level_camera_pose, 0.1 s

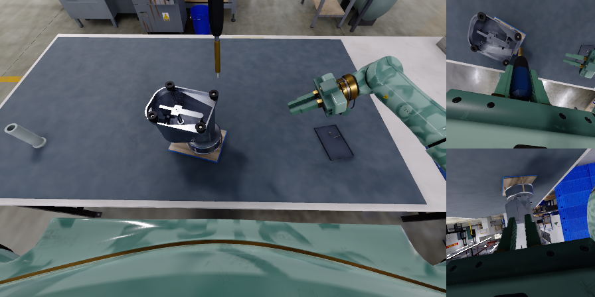R 214 400 349, -87 49 -7, 8 1 -100, 16. L -13 127 371, 0 100 0, 100 0 -2, 28. Base. Head 1 62. Camera 1348, 0 89 46, 100 0 0
R553600337413549493508501400016 L497532343500600500600500498028 B500500500 E500500

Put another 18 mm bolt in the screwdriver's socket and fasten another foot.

R565604339425566494509501400019 L485531347500600500600500498018
